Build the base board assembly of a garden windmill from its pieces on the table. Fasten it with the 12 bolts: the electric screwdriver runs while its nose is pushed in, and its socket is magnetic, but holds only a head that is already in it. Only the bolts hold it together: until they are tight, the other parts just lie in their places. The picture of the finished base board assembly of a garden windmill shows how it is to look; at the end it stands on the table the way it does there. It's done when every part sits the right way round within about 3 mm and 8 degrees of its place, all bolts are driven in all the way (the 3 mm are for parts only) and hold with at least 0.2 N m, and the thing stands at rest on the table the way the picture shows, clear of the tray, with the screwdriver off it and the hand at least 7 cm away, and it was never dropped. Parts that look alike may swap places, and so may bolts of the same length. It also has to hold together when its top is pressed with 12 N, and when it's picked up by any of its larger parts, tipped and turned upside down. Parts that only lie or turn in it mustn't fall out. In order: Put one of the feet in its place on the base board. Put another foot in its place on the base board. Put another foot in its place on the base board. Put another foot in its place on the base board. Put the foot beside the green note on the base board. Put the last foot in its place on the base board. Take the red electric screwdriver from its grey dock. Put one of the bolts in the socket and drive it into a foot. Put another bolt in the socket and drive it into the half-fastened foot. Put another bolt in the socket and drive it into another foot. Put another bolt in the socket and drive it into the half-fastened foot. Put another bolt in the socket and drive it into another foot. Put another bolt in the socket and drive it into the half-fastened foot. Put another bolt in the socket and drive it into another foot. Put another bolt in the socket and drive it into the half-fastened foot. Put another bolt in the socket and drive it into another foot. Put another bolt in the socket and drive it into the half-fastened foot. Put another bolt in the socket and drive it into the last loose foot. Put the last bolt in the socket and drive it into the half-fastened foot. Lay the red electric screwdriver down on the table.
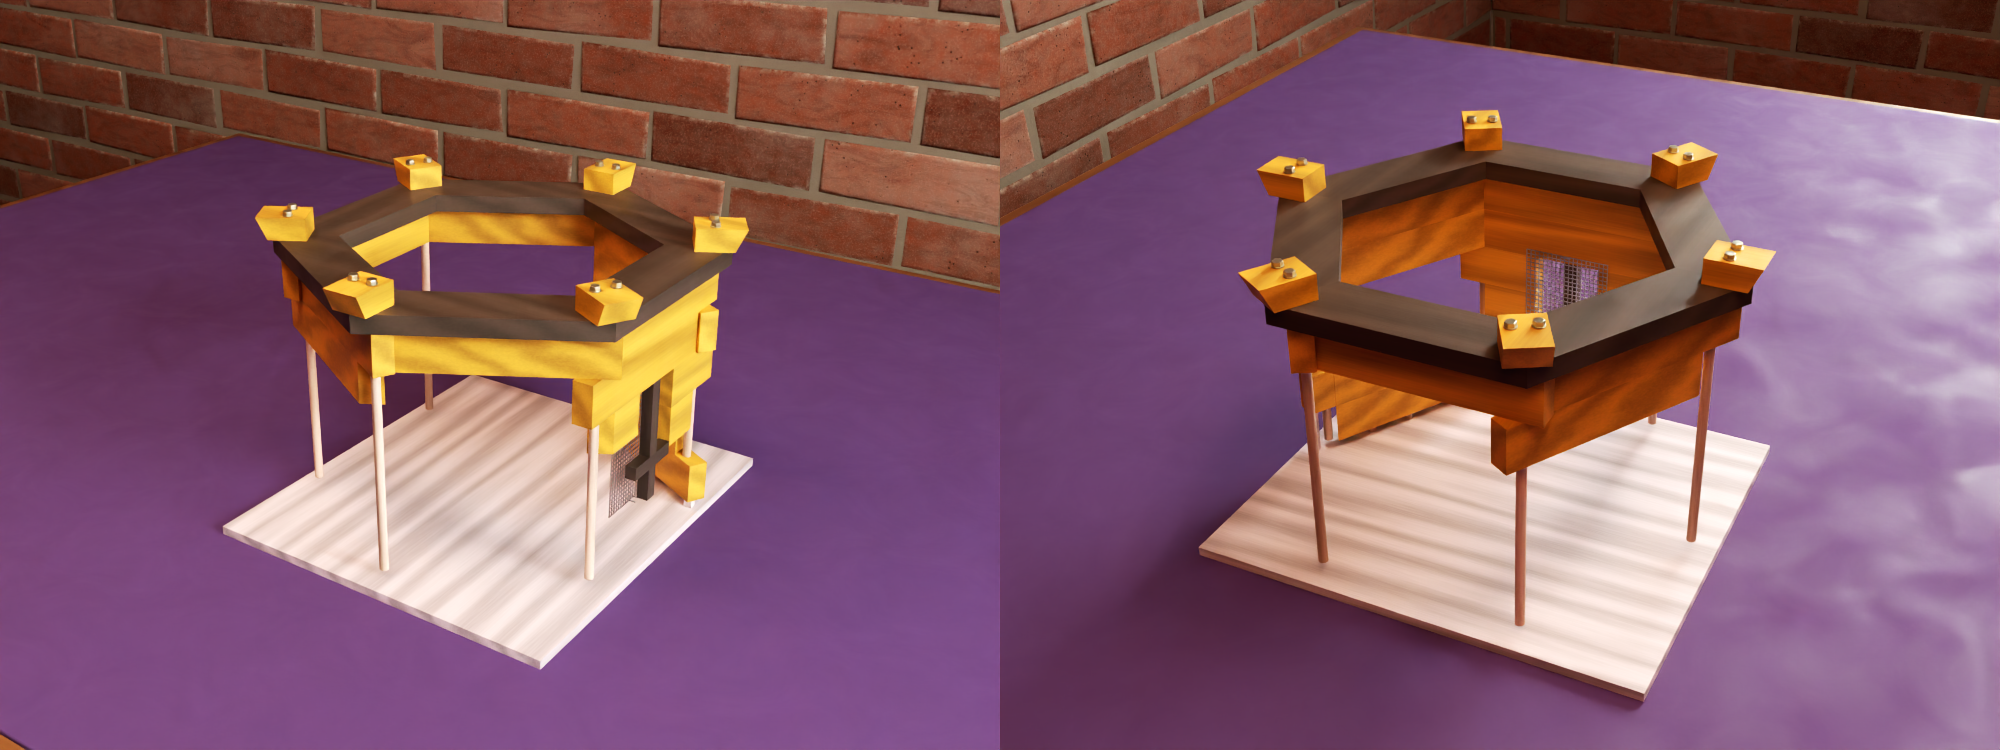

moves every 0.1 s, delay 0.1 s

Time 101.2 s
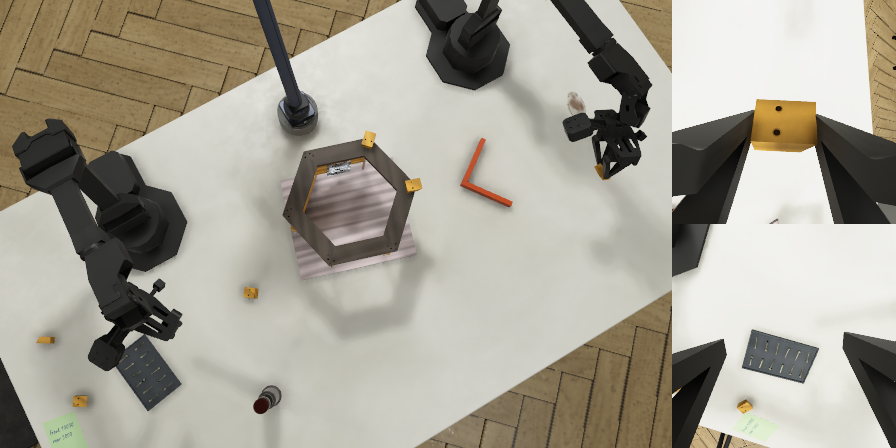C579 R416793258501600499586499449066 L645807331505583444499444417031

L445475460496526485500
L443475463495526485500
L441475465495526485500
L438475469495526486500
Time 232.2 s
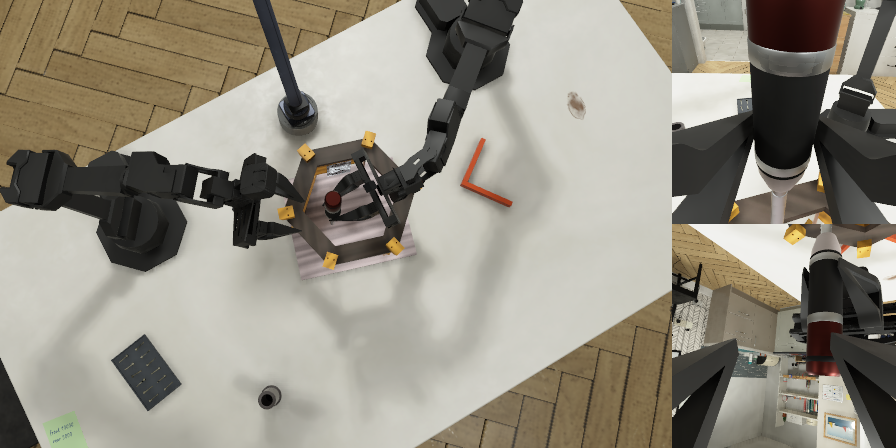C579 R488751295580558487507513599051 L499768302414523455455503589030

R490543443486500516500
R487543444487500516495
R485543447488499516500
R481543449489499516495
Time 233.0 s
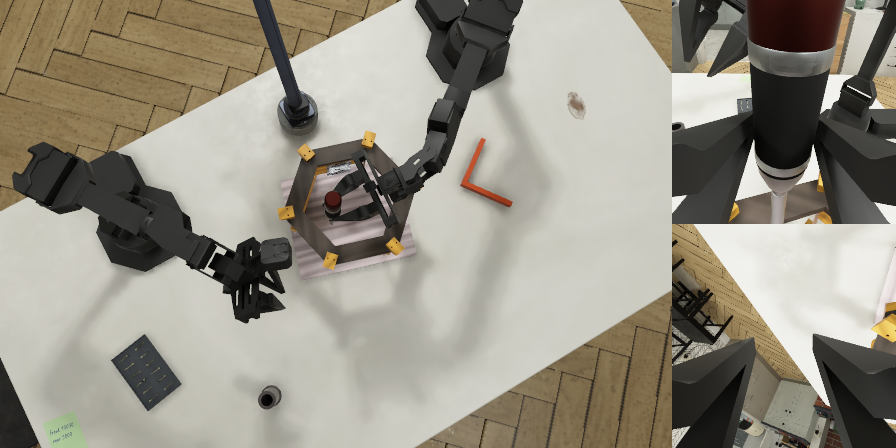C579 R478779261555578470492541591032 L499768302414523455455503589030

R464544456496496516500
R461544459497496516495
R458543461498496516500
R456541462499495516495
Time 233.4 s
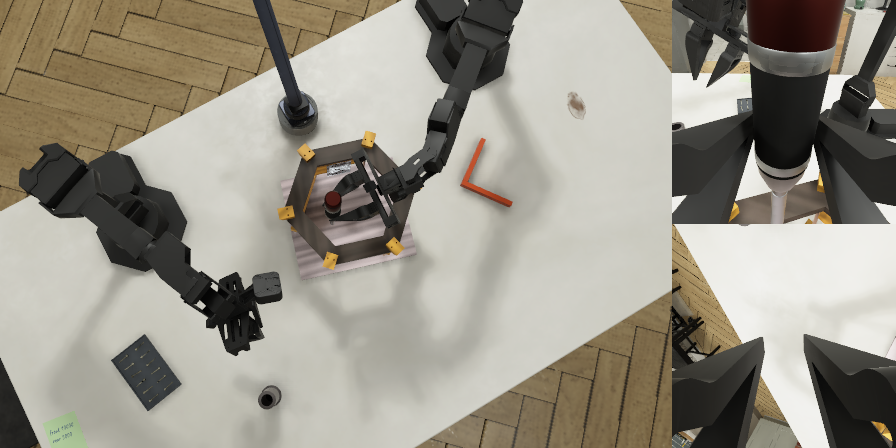C579 R466794247541586469479542588022 L499768302414523455455503589030

R454540465500495515500
R452540469501494515495
R450540473502494514500
R448540476503493513500
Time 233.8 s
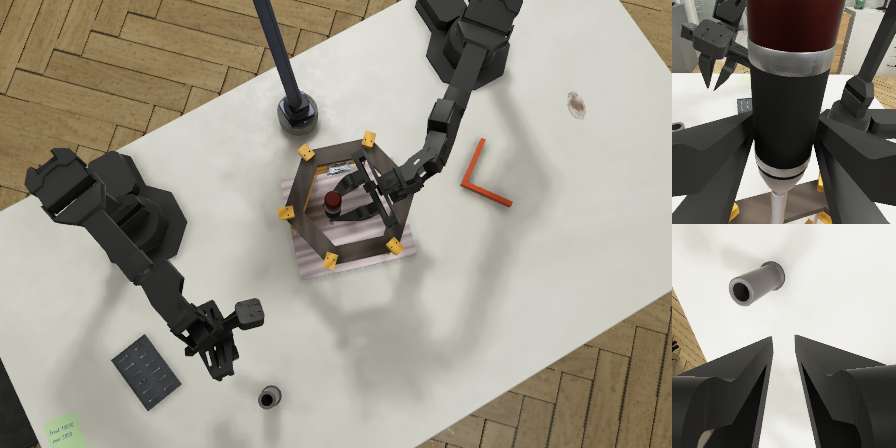C579 R451808236527592471465537586012 L499768302414523455455503589030

R446539479505493512500
R445539483506493512500
R444540488507493511500
R443541494508493510500
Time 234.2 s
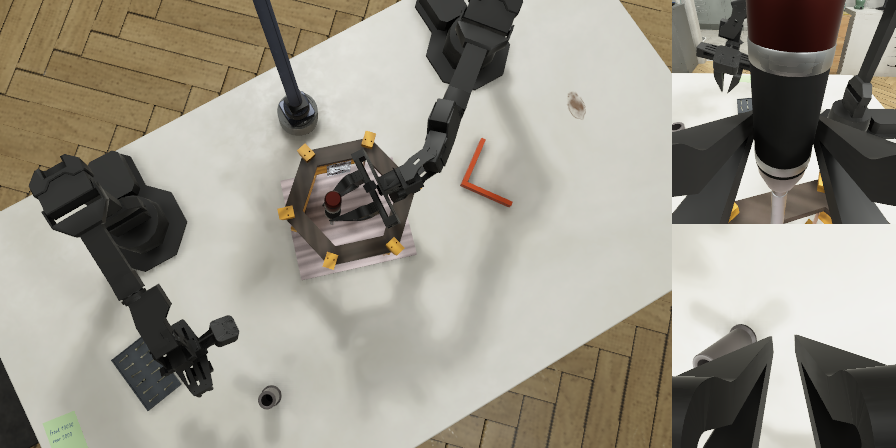C579 R434821229515596478452526584012 L499768302414523455455503589030

R441541498508492509500
R442539501509492508500
R445537504510492506500
R450534507510493505500
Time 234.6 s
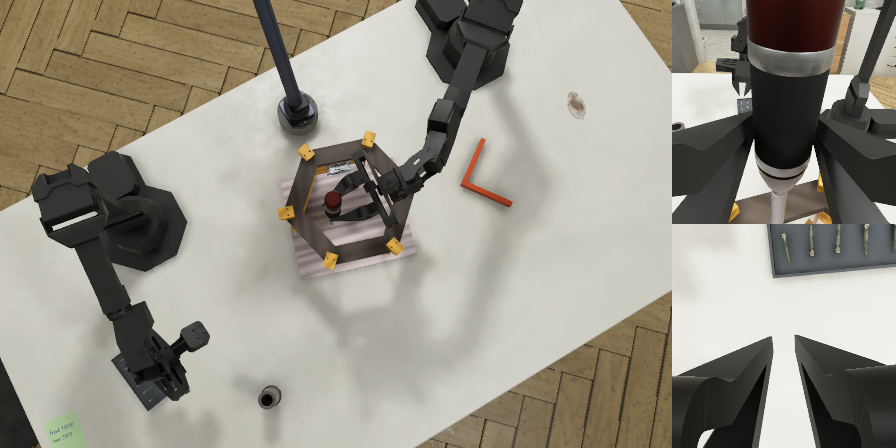C579 R415834229506599489441512580012 L499768302414523455455503589030

R456531508508494503500
R464528508507495502500
R474523506505496501500
R484519504
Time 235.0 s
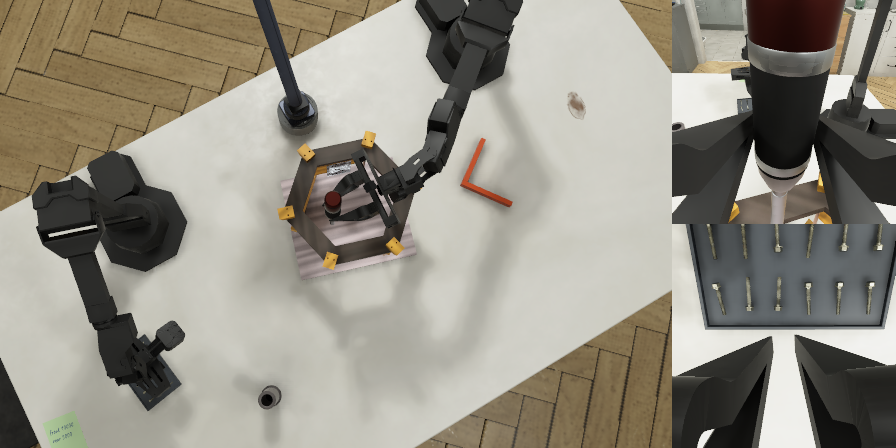C579 R401845231502600499434502575012 L499768302414523455455503589030

R491514502
R495511501500500500500
R497508501500500500500
R498507500
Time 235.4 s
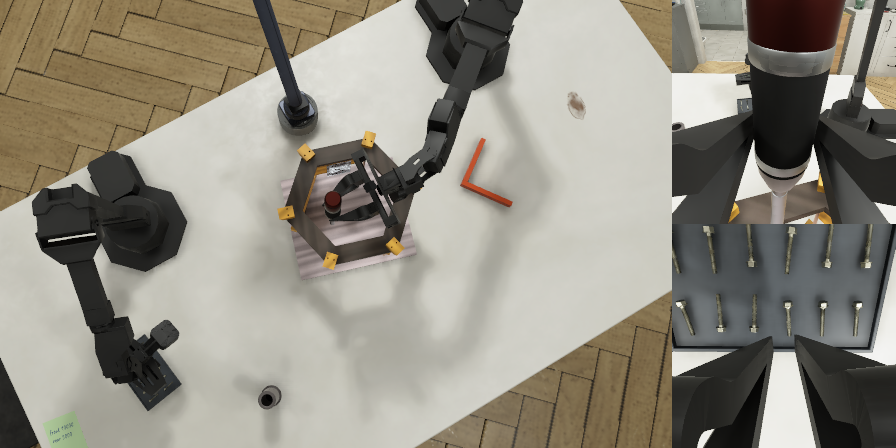C579 R398849232502600502434500575012 L499768302414523455455503589030

R498506500
R498505499
hold
R498501499
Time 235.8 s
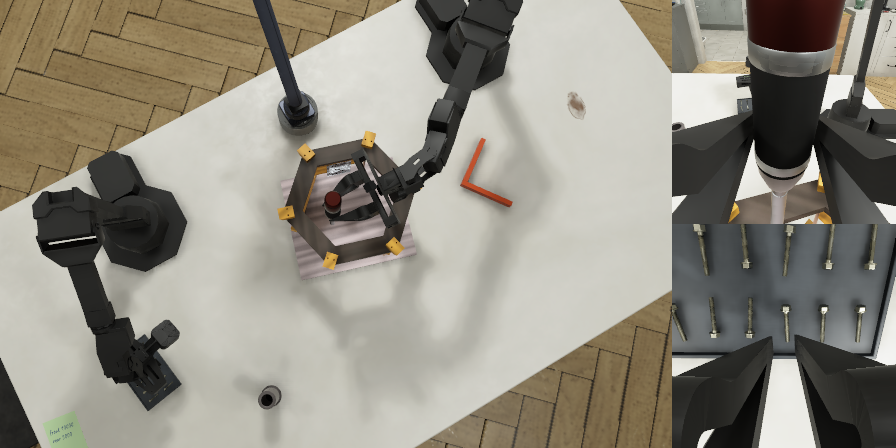C579 R398851233502600502433500575012 L499768302414523455455503589030

hold
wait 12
R499501499
R498503499
R498506499
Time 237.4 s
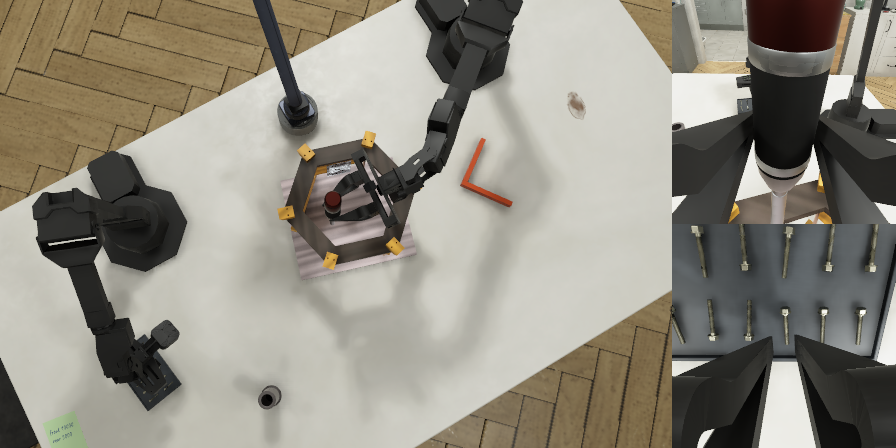C579 R398852232502600502433500575012 L499768302414523455455503589030

R497507499
R497507499
R497506499
R498506499
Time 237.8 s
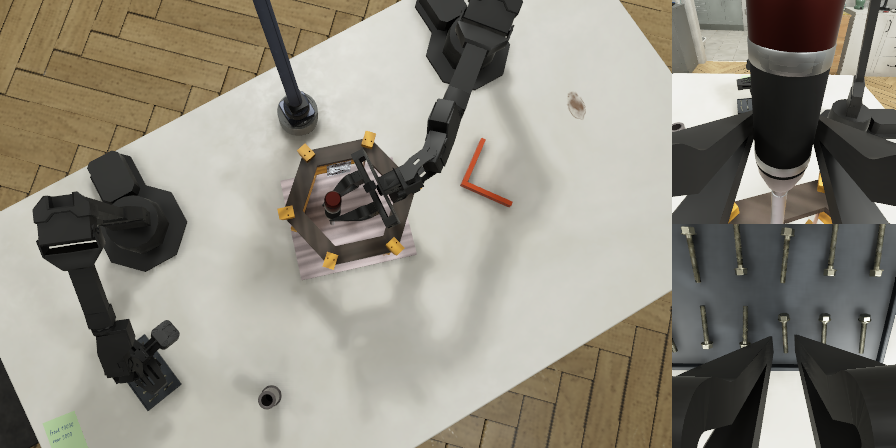C579 R397854232502600502433500575012 L499768302414523455455503589030

R499506499
R500506499
R500506499
R500505499
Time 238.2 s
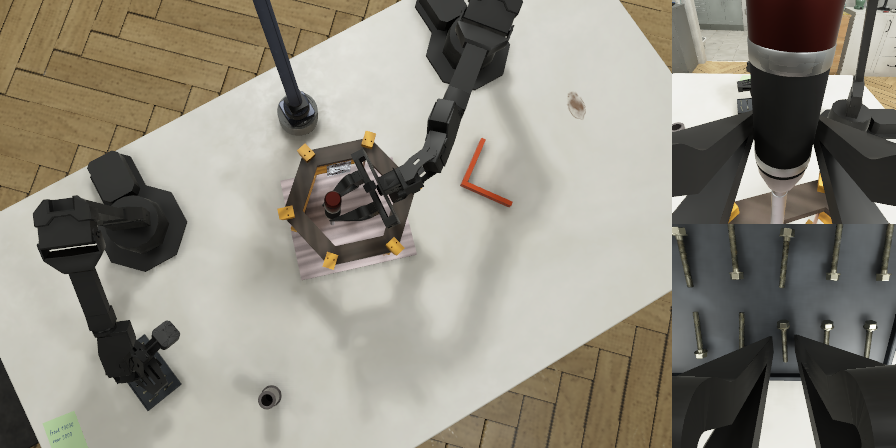C579 R397856232502600502433500575012 L499768302414523455455503589030

hold
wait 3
R500503500500500500497
hold
R499502500500500500497
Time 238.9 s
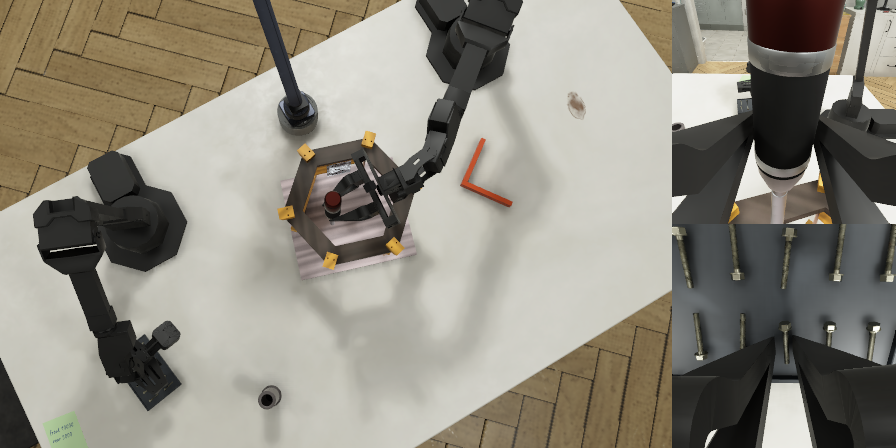C579 R397857232502600502433500575010 L499768302414523455455503589030

hold
R499502501500500500497
hold
hold
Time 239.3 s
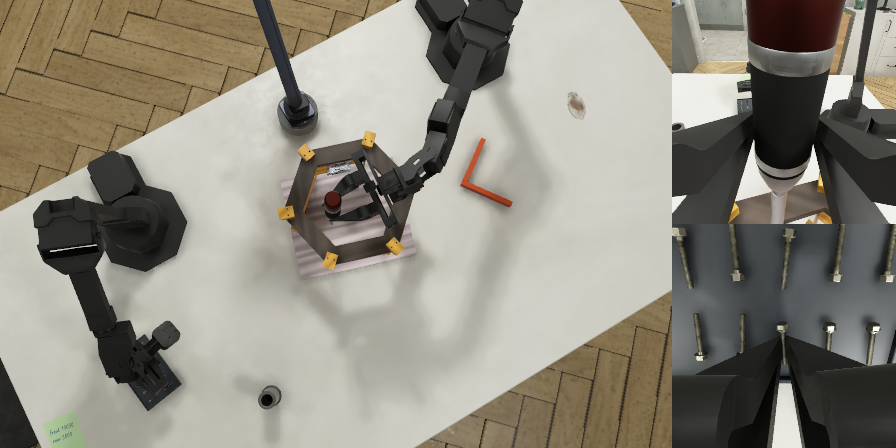C579 R397857232502600502434500575002 L499768302414523455455503589030

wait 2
R500495498499500500505
R501485494497500500500
R501476493
R500469492
R500468492
